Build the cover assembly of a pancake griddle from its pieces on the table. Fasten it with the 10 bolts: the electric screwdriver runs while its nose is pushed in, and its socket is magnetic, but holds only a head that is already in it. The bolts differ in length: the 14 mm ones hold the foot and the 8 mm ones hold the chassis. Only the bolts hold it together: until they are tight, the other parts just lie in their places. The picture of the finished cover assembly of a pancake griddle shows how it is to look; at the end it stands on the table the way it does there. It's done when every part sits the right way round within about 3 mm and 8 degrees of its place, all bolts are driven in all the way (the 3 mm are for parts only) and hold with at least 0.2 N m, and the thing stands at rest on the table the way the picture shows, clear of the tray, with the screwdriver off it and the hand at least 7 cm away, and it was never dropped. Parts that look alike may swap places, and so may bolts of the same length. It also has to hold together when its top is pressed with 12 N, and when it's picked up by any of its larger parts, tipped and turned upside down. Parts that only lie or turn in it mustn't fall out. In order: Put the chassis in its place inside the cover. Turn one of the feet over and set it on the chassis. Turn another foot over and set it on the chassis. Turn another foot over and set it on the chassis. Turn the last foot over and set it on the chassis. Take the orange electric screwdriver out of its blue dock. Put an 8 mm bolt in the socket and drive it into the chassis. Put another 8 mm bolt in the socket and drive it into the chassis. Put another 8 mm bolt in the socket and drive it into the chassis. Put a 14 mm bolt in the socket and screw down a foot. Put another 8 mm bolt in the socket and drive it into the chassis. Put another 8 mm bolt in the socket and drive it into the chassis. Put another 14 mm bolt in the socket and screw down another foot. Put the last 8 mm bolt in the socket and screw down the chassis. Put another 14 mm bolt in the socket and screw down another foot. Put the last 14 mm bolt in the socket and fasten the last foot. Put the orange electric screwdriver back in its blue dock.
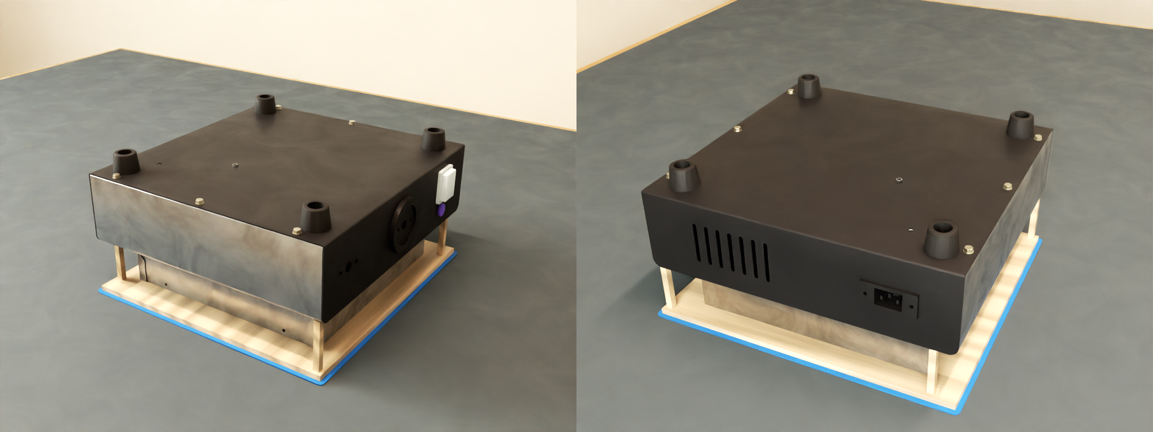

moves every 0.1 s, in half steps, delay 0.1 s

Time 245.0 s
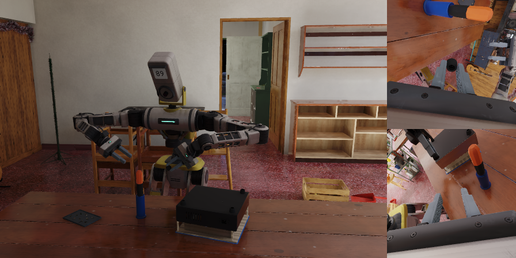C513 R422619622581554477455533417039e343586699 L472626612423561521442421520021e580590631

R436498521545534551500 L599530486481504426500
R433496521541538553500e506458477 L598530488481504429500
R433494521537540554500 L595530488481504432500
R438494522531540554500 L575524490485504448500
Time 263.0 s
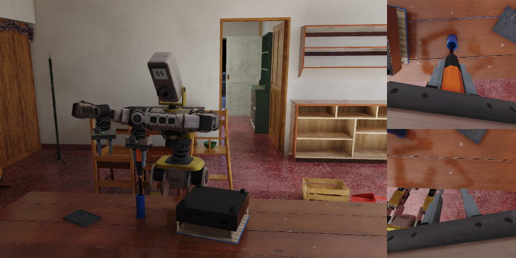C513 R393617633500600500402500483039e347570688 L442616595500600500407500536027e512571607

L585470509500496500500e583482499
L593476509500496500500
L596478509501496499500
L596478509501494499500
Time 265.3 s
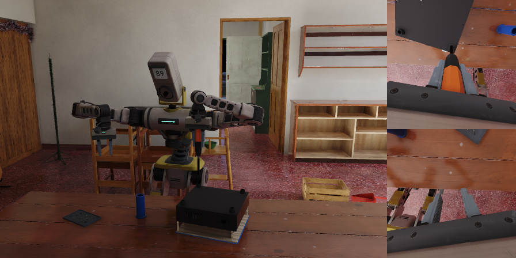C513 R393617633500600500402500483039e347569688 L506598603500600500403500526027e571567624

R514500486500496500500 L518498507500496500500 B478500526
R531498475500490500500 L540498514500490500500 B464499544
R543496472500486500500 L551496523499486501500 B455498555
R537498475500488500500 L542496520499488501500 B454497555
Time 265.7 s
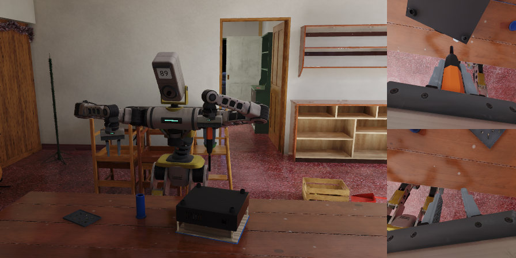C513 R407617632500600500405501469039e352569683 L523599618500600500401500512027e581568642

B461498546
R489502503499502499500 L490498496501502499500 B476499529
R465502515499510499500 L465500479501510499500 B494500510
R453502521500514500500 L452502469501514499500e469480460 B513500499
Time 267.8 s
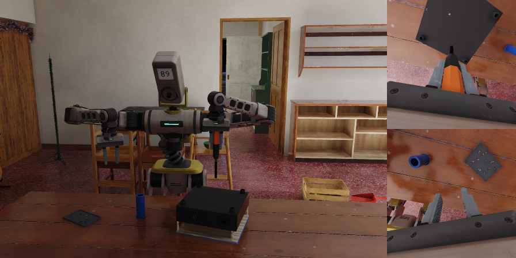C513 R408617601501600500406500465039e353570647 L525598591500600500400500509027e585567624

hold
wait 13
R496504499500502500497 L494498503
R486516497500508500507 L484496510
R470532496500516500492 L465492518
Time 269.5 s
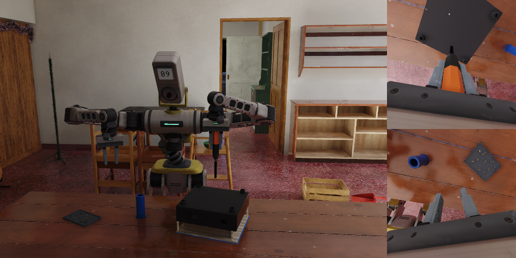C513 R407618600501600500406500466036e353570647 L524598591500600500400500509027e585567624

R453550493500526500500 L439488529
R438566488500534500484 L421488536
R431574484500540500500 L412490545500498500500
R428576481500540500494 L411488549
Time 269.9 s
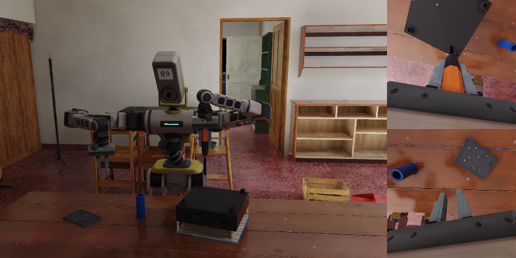C513 R397629598501600500401501487020e350575652 L511596598500600500400500509027e579563619

R431576481500540500500 L412486550
R434574484500540500500 L411486549e428458470
R434570484499540501500 L409488545
R439562487499534501500 L414494541500498500500
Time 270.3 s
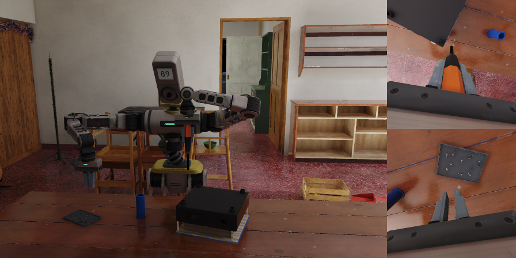C513 R382645595501600500401501517014e347581657 L492594609500600499400500508027e564555611

R456546490499524501500 L432500534
R476526493499514501503 L455506522
R492510497500508500500 L479510510
R499502499500502500496 L493510501
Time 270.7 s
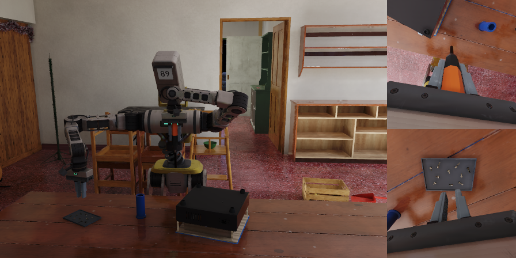C513 R374654593500600500405500533017e347583658 L479595615500600500400500507027e550550607

hold
hold
hold
hold
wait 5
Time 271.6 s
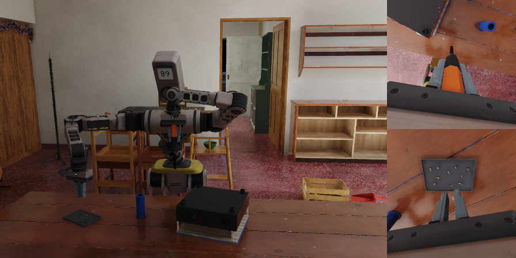C513 R374654593500600500406500533013e347583658 L478596615500600500400500507027e549550606

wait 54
R500502497500498500500
R499506496500496500500
R496520493500492500500
R494540491500490500500
R496556490500488500500
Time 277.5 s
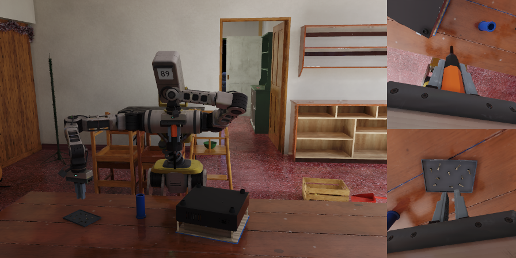C513 R374655592500600500405500531013e347584657 L478596615500600500400500507027e549550606

R497564492500488500500e509510477
R497558494500492500500
R499542496499496501500
R500524497499498501500
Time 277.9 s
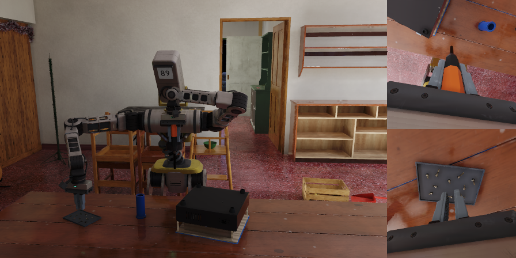C513 R373668590500600500403500522013e349586652 L478596615500600500400500507027e549550606

hold
hold
R499500501
hold
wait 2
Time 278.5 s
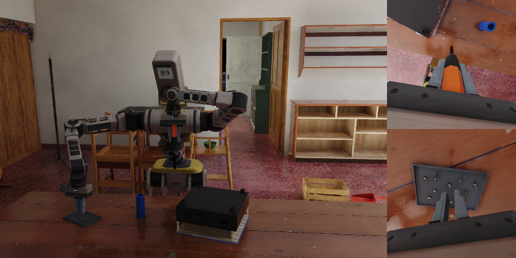C513 R373671590500600500402500521013e349587651 L478596615500600500400500507027e549550606

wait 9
R500502500
R501506499
R500512497
R500516497
R500518497
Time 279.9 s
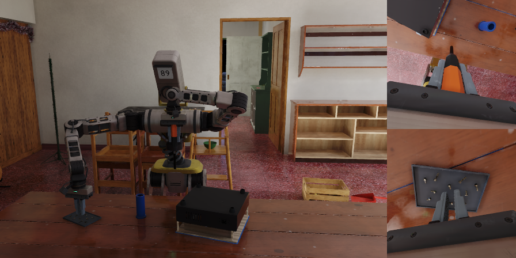C513 R373673589500600500402500522013e350588651 L478596615500600500400500507027e549550606

R501516499
R500514500
R500512500
R500510500
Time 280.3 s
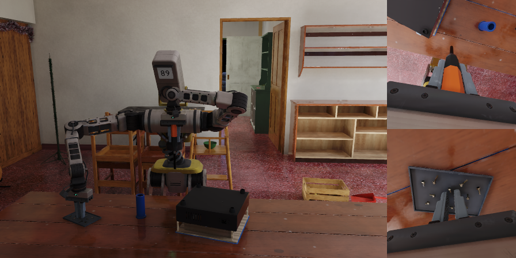C513 R373677589500600500402500522013e350589650 L478596615500600500400500507027e549550606

R500506500
hold
R500502500501502499488
hold
R500502500499500499500
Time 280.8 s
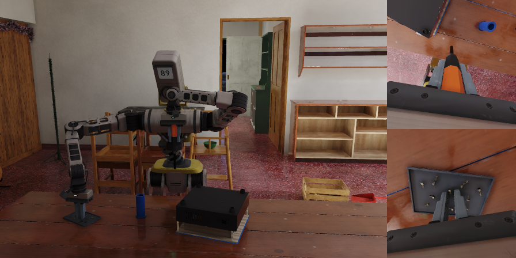C513 R373677589500600500402500522013e351590649 L478596615500600500400500507027e549550606

hold
hold
hold
hold
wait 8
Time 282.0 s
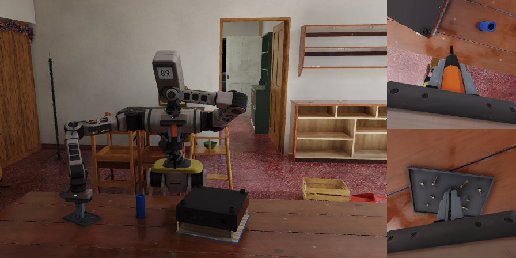C513 R373677589501600500402501522002e350590649 L478596615500600500400500507027e549550606

hold
L499500501
R499494499 L500504500
R501484499500498500500 L499512499
R517468503497492494500 L499522496
R535456507494486486500 L499526496
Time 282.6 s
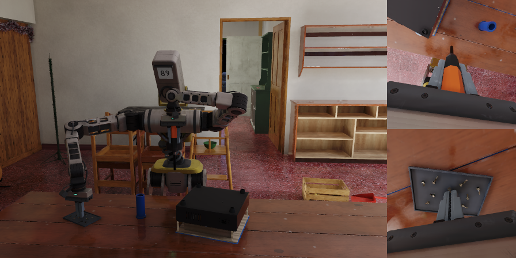C513 R373675589501600499402501521002e350589650 L478598615500600500400500507027e549551606

R561450513492474475500 L500522497
R583448519486464466500 L499516499
R597450525480460460500
R603454530475456457500 L500500500
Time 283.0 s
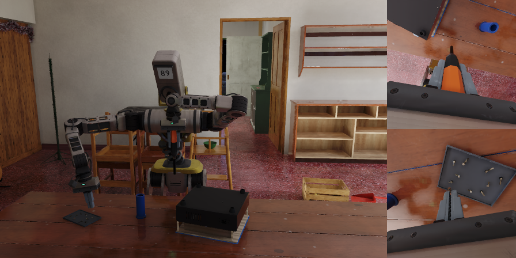C513 R387664592521597493402521499002e347587656 L478602614500600500400500507027e549553605

R607458532472456457500
R610462529468458456500
R610464526463458457500
R609466525459460459500
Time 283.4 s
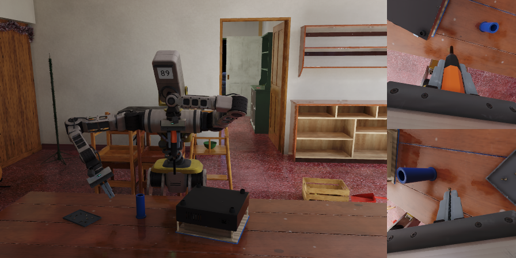C513 R410656598553583485419545462002e345587665 L478602614500600500400500507027e549553605

R607468523455464460500
R605470523451468459500
R603472527449470460500
R600472530448474462500e506534489
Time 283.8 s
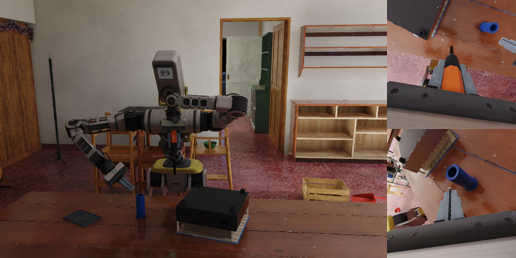C513 R433649604579558478447545428002e345590667 L478602614500600500400500507027e549553605

R592478530449480466500
R585488529452484469500
R583494527452488469500
R583498524451492470500
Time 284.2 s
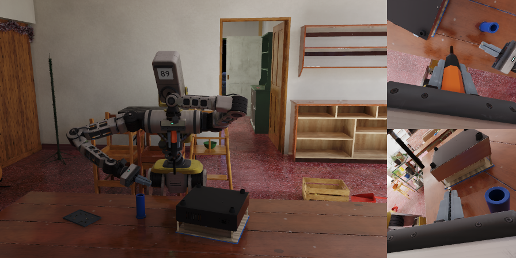C513 R450645609592531476466529410002e347601664 L478602614500600500400500507027e549553605

R581500519453494473500
R576504512463496480500e551596503
R569506505475498486500
R557504497487500493500
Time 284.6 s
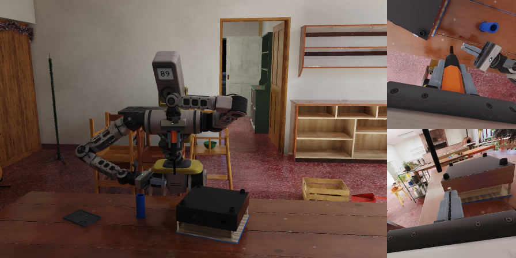C513 R469645613597503474474503403002e357623666 L478602614500600500400500507027e549553605

R544504493
R533502493
R521500496
R510500499
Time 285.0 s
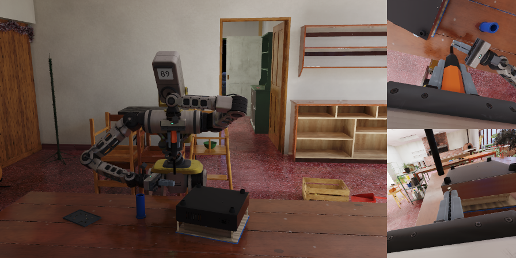C513 R478646612597500474474500403002e364631662 L478602614500600500400500507027e549553605

hold
R500500500
hold
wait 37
R500500500500500500508
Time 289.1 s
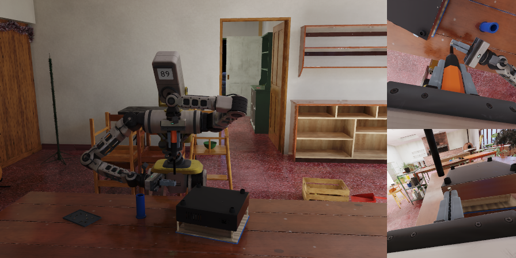C513 R479645612597500474474500403002e364632661 L478602614500600500400500507027e549554605

hold
hold
R500500500500500500508
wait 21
L500500500
L497504497
L497510494
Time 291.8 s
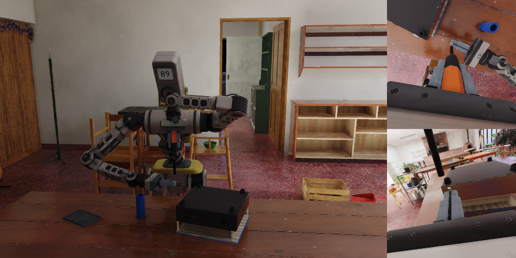C513 R479645612597500474474500403003e364632661 L478602614500600500400500507027e549554605

L496514493
L497518494
L499520496
L499520499
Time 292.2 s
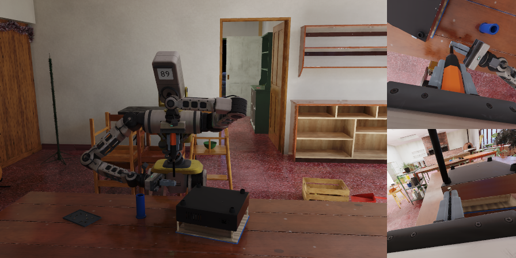C513 R479645612597500474474500403003e364632661 L477605613500600500400500507027e549555604

L499516499
L500512500
L500512500
R501496501499500499508 L500510500
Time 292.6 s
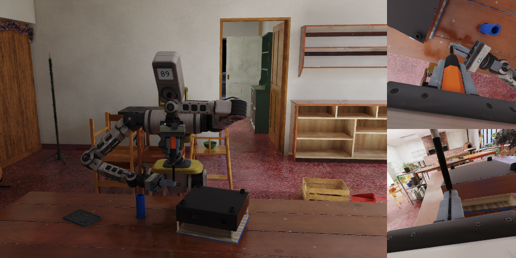C513 R479646612597501474474500403003e364632661 L477609612500600499400500507027e548557603

L500502500
R501496501 L503496500
L504494499
R500498500 L503494497
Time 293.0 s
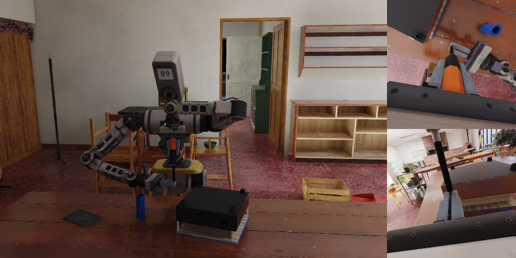C513 R479646612597500474474500403003e365632661 L477610612500600500400500507027e549557603

L501498499
L503502500
L503508500
L500512500
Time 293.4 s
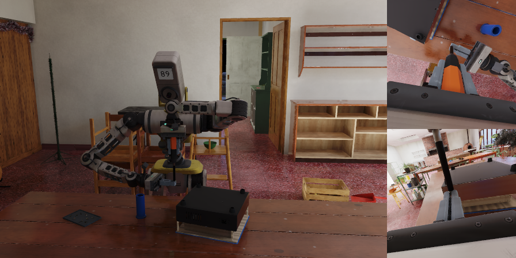C513 R479645612597500474474500403003e365632662 L478610612500600500400500507027e549557603

L500514500
L500512500
hold
L500506500
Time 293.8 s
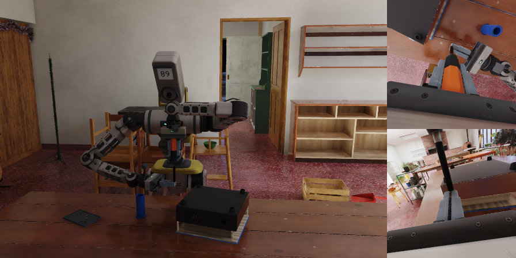C513 R479646612597501474474500403003e364632661 L478611612500600499400500507027e549558603

L500502500
L500500500
L501498501
L501498501
